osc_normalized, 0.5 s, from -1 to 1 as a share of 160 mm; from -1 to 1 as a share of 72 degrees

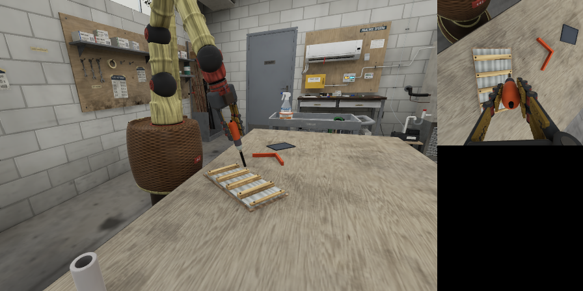R 451 -121 961, 19 29 -94, 52 78 35, 34. Base. Camera 712 -817 1141, -41 86 -29, 91 42 -3

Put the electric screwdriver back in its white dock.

[-0.068, -0.612, 0.132, -0.051, 0.040, 0.001, 1.00, 0.000, 0.000, 0.000]
